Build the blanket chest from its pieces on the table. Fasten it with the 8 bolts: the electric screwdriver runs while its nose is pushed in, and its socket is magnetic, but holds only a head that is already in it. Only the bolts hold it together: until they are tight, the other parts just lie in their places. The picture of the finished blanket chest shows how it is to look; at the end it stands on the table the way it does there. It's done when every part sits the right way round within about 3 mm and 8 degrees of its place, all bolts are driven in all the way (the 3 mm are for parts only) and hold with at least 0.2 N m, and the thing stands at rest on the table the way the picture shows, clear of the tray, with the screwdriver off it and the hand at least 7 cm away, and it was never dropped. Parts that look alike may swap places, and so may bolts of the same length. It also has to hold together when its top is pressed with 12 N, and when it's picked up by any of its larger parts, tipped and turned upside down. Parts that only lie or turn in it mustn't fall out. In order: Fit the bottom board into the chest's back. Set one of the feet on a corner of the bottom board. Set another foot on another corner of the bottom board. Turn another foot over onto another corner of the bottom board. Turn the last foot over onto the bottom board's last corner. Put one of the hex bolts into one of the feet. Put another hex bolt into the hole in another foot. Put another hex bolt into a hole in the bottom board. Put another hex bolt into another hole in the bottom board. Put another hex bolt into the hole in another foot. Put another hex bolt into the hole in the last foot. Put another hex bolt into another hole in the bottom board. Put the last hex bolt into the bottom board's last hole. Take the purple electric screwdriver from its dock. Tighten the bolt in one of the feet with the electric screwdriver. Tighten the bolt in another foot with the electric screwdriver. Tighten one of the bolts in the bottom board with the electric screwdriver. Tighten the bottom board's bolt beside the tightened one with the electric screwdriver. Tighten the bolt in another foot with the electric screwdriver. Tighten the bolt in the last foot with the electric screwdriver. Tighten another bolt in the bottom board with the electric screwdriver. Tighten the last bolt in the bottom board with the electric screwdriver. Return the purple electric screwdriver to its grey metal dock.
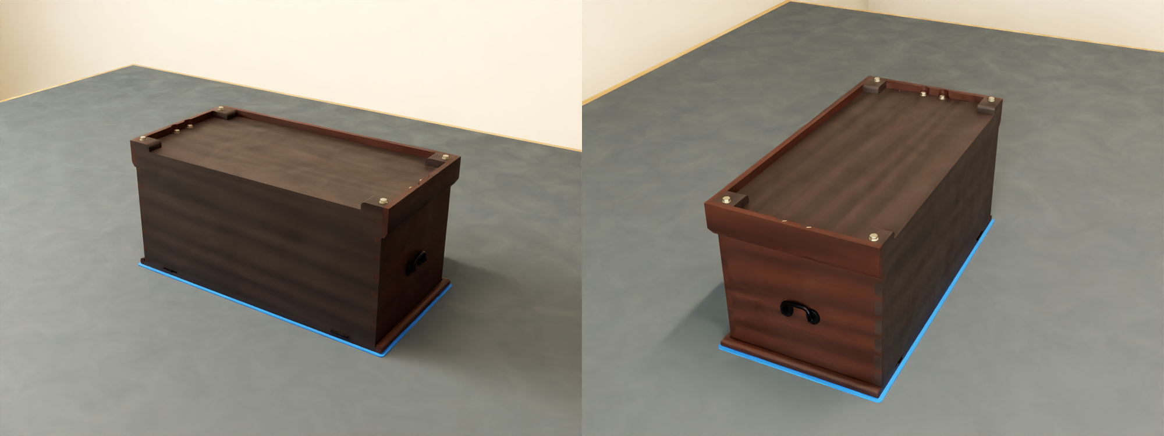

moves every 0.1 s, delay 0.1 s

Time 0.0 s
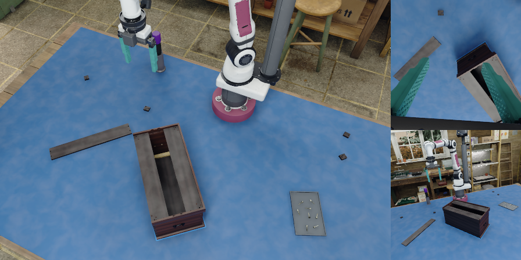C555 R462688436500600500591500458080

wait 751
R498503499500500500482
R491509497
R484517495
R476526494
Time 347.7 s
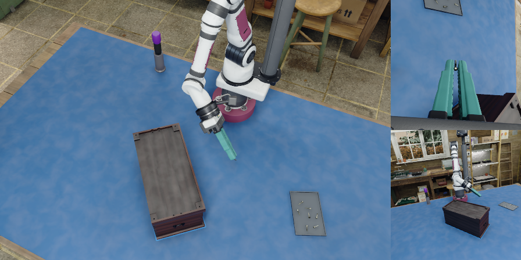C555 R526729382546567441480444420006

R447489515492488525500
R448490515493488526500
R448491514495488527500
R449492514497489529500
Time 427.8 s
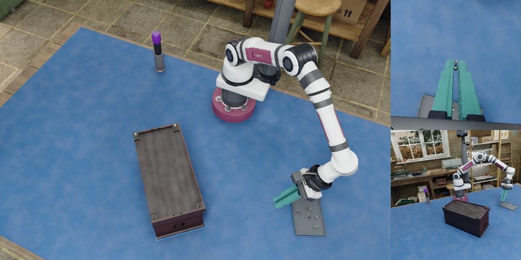C555 R559742348453588496494502600006

R456481489499519483500
R456482491498518484500
R456483492497518484500
R456484492495518484500
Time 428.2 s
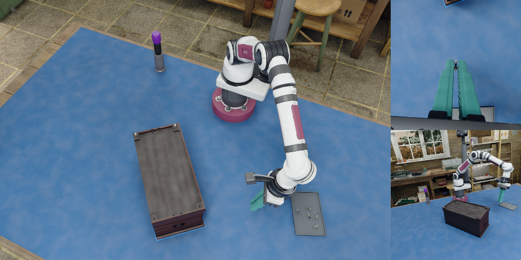C555 R540734343477597504523502597006

R455485492494519484500
R453485494493519484500
R452485495492519485500
R452486495490519485500
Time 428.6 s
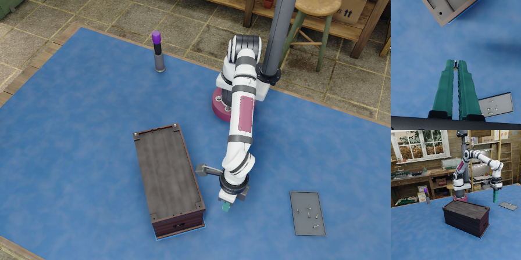C555 R520727340502600497549502587006

R452487495489520485500
R452489495488520486500
R454492496487519488500
R459497498488517490500
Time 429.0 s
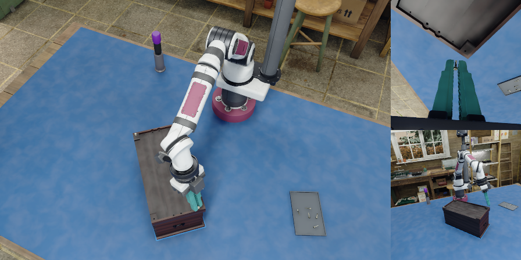C555 R500722338520595476573502569006

R465501499491513493500
R474507499494508496500
R483512499497504498500
R492513499
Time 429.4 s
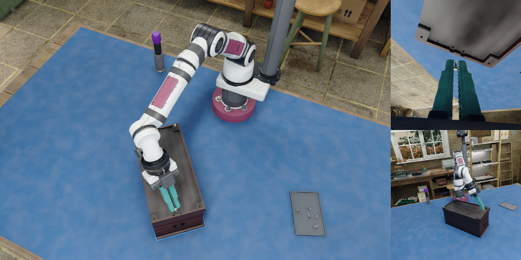C555 R488725337524590464581502558006

R498511500
R500506500
hold
hold
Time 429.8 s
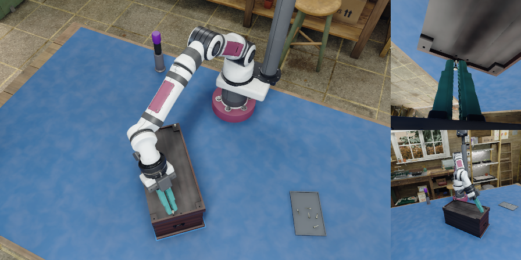C555 R488728337524590464582502558006

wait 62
R500502500
R501505499
R500506499
R500504499
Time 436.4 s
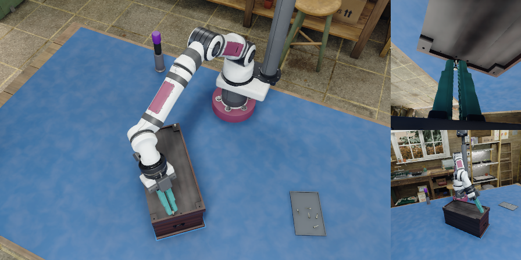C555 R488729336524590464581502558006

R500503500
R500502501
R500502501
R500502500
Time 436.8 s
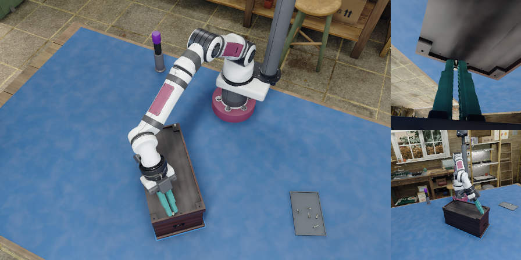C555 R488730337524590464581502558006

hold
R500500499
R500500499
hold
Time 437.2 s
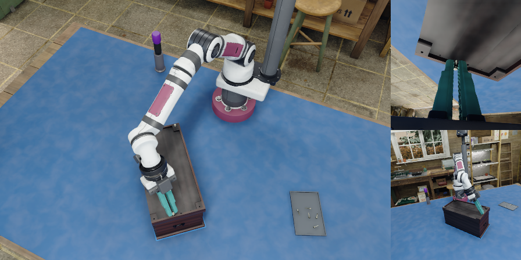C555 R488731336524590464581502558006

hold
R500501501
hold
hold
R499500500
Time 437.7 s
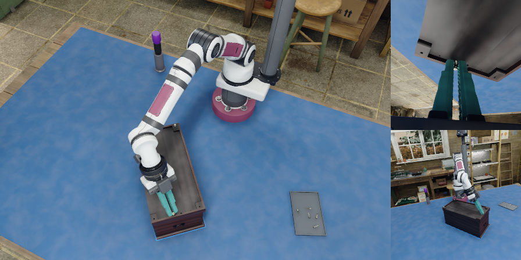C555 R488731337524590464581502558006

R499500499
hold
R500501500
hold
R500501500
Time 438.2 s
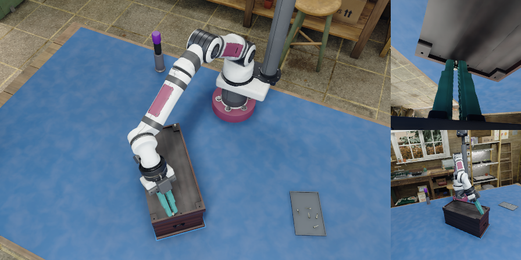C555 R488731337524590464581502558006

R500501500
hold
hold
hold
hold
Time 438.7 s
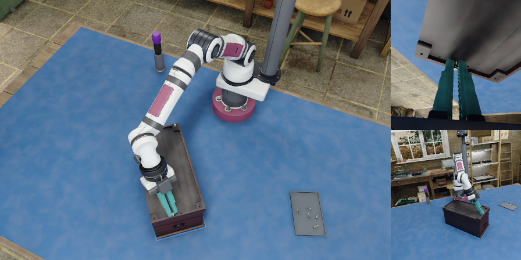C555 R488731337524590464581502558006

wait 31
R500500500500500500515
R500500500500500500504
hold
hold
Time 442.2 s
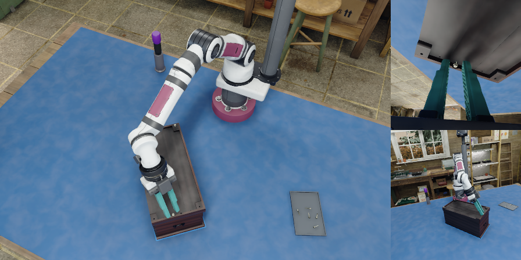C555 R488731337524590464581502558021

hold
hold
hold
hold
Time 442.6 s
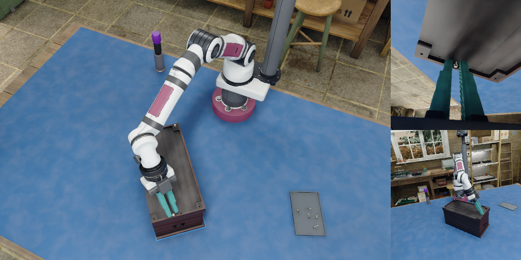C555 R488731337524590464581502558010

hold
hold
hold
hold
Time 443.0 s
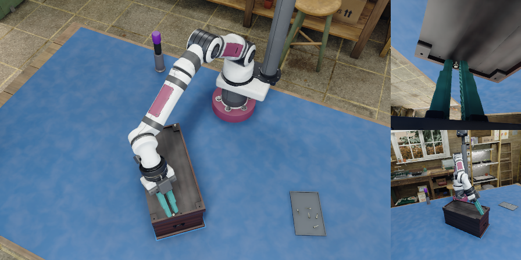C555 R488731337524590464581502558010

hold
hold
hold
hold
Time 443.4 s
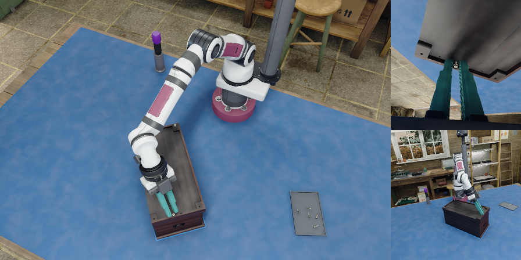C555 R488731337524590464581502558010

hold
hold
hold
hold
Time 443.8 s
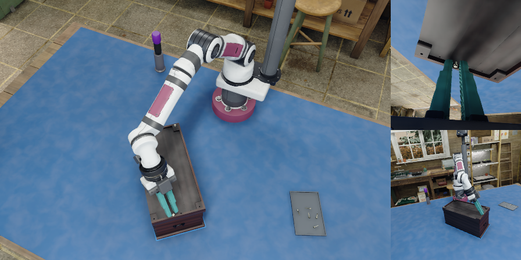C555 R488731337524590464581502558010

hold
hold
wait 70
R500496500
R501488500
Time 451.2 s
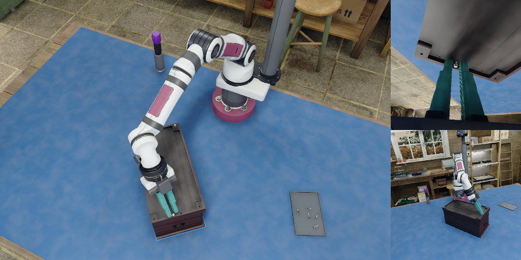C555 R488731337524590464581502558010

R508483500500500500503
R524484501
R538489501
R547498500
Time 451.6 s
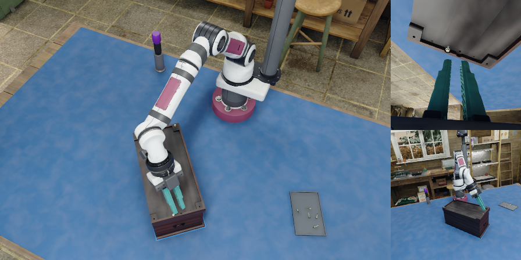C555 R497725337523590464582502558013

R550505500500497500500
R551509501501491500500
R551511501502486500500
R550511501502481501500
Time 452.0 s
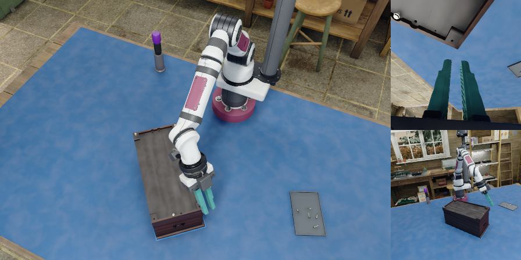C555 R519728337526591468575502566013

R549512502501478501500
R550514502501477501500
R550515501501478501500
R549515501501478501500
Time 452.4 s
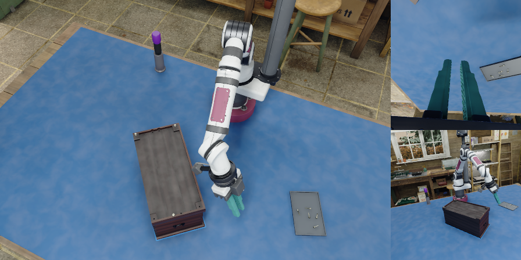C555 R537733338532592477553503585013

R548516500501478501500
R548516500501477501500
R549516500501477501500
R550518500501478501500
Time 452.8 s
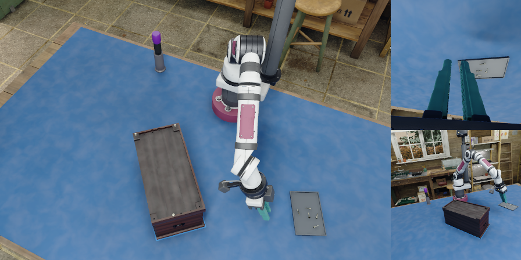C555 R561740339535593492519502598013

R549520500500478501500
R548521500500477501500
R545522500500477501500
R543522500500477501500
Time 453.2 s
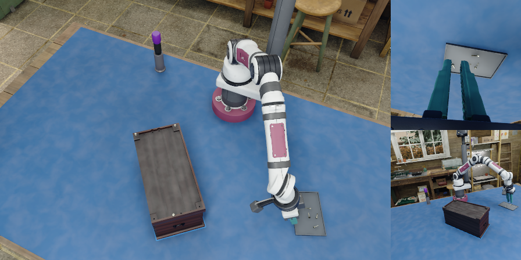C555 R581749340533594504485501599013

R539521501500479500500
R533520500500483500500
R526520500500488500500
R518520500499494499500
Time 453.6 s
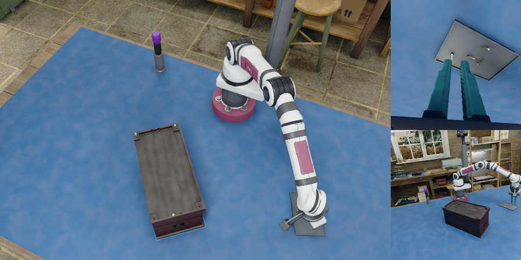C555 R595758340529595513460499592013

R511518500499497499500
R504515500
R501510500
R500504499
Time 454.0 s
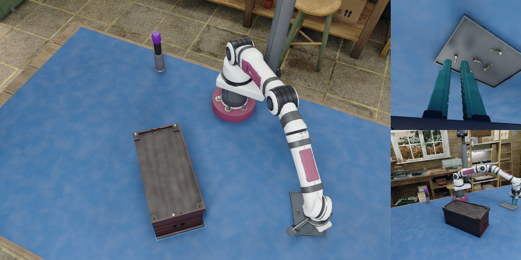C555 R598764341529595514458500591013

hold
hold
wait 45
R500502500
R500505501
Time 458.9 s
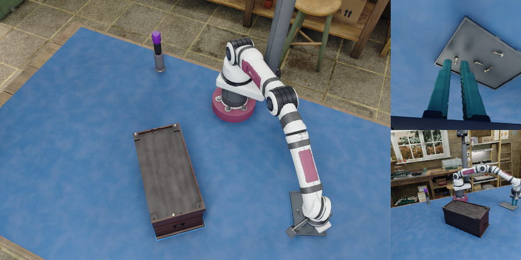C555 R598764340529595513458500591013

R500507501
R501507501
R501505500
R500504500
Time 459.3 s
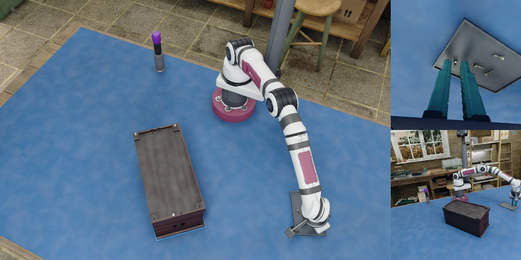C555 R598767341529595514458500591013

R500503500
R500502500
hold
R501501500
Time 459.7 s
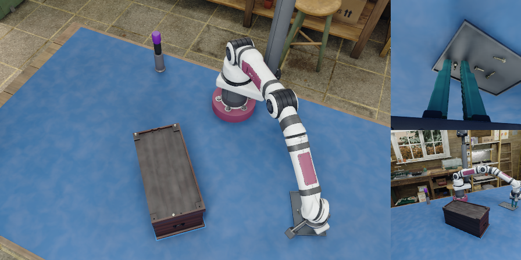C555 R598768341529595513458500591013

R501501500500500500487
hold
hold
hold
R500501500
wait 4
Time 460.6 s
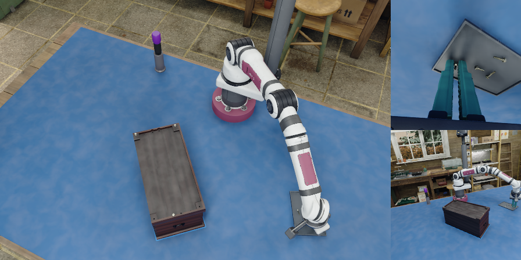C555 R598768341529595514458500591006

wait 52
R499496500
R498487501
R491478506501501501500
R479474514504504504500
R468474520507507508500
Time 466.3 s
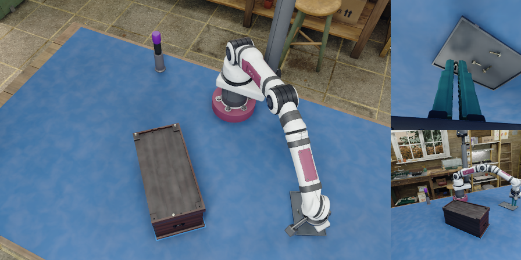C555 R595762342529595513460499591006

R460476523510510512500
R456478524511513514500
R455480524512514515500
R455481525512514516500
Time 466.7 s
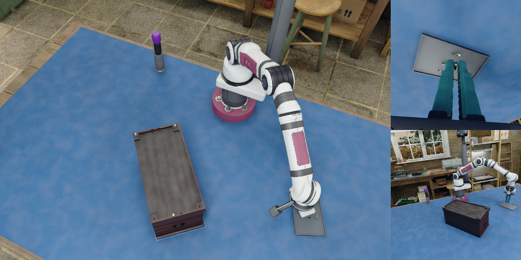C555 R578752352516596521477483596006

R455480526512514516500
R455481526512514516500
R455483526512515516500
R455484526511515516500
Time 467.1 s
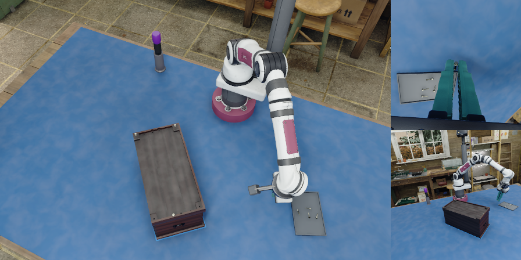C555 R559744362501594534504466594006

R456483525510514516500
R455483525510514517500
R454484525510514517500
R454485525510514517500
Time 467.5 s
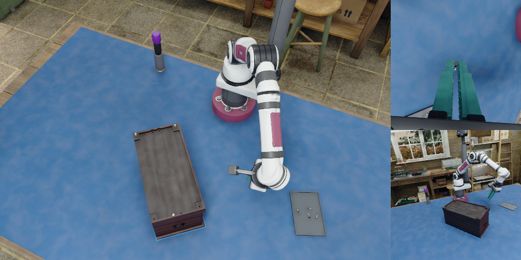C555 R540737372490587547532458585006

R454485526509514517500
R454484526509514518500
R453484525509514518500
R452485525509514518500
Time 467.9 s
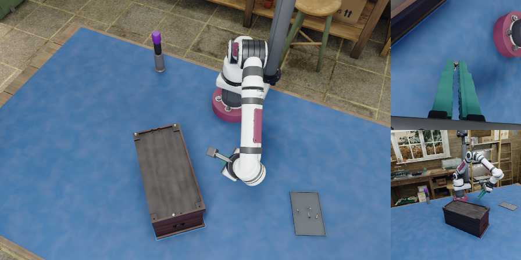C555 R521730383482578560559460570006

R453487527509514519500
R453488527509514520500
R452489527508514520500
R453491526508514521500
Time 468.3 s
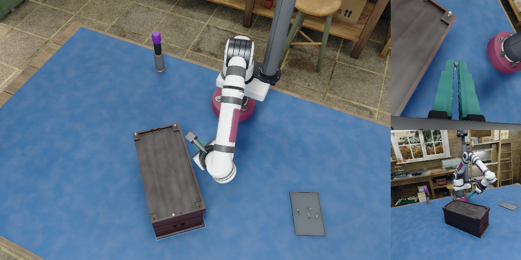C555 R500725394477564573582472550006

R455494525508514521500
R459496522508511518500
R464499519506508515500
R470504515504506511500
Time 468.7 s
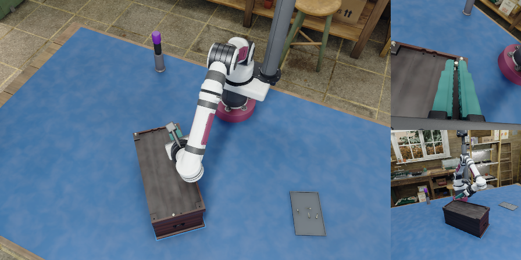C555 R482723404477550584595491531006

R477509512502503506500
R486512508501501503500
R493513503
R498509501
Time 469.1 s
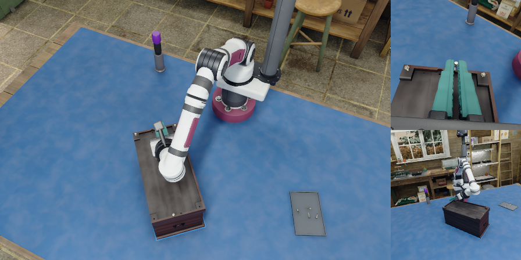C555 R474727408477545586596498526006

R500504500
hold
hold
hold
hold
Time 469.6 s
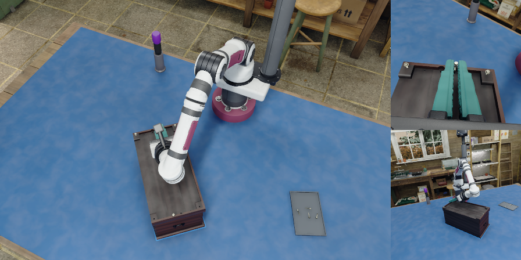C555 R473729408477546586596499527006

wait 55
R499503501
R499505501
R500505501
R500504501
R500503500
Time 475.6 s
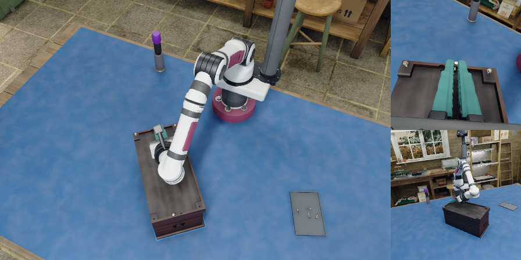C555 R473730409477546586596499527006

R499502500
hold
R500501500
R500501499
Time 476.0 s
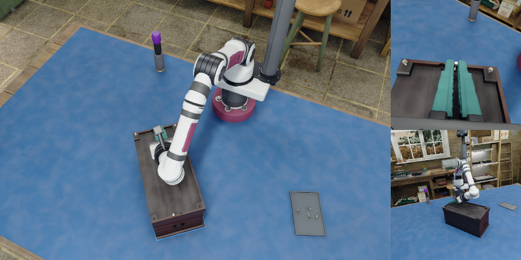C555 R473731409477546586596499527006

R500501499
hold
R501500500
hold
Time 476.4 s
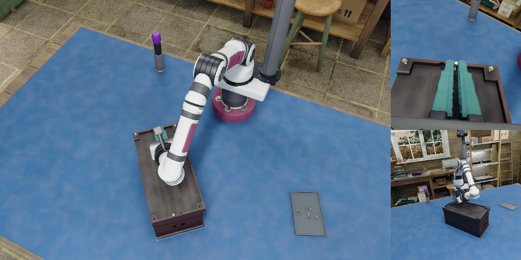C555 R473731409477546586596499527006

R500500501
R499501501
hold
hold
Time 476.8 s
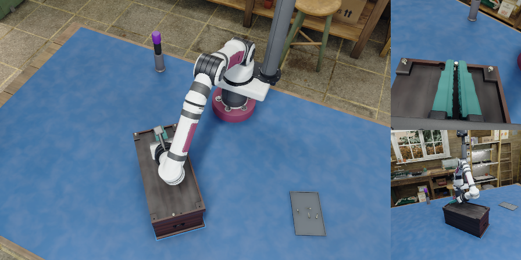C555 R473732409477546586596499527006

R499500500
hold
R500501500
hold
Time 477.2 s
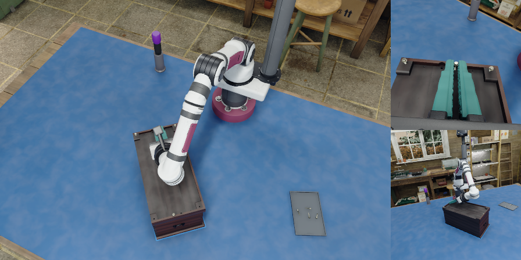C555 R473732409477546586596499526006

R500501500
R500501500
hold
hold
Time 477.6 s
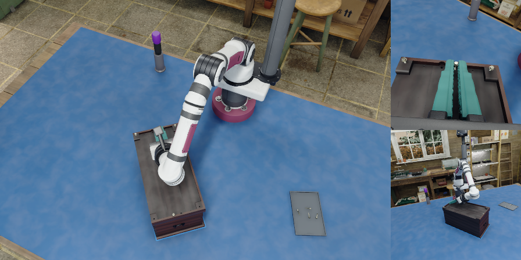C555 R473732409477546586596499527006

hold
hold
hold
hold
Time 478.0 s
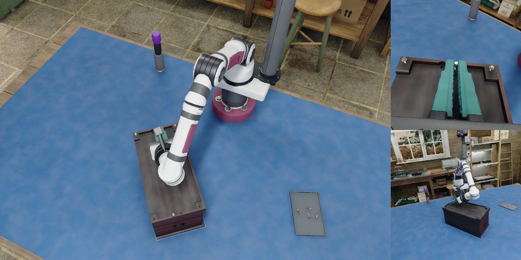C555 R473732409477546586596499527006

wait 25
R500500500500500500514
R500500500500500500504
hold
hold
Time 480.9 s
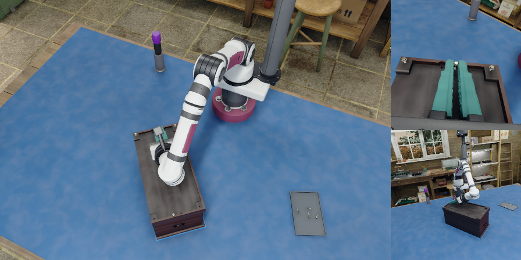C555 R473732409477546586596499527010

hold
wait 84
R500493500
R500485500500500500505
R509479495
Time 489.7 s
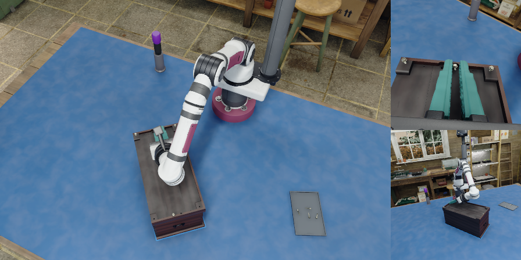C555 R473730409477546586596499527010

R523476489
R534482482
R542493478500500500497
R546501477499501500500
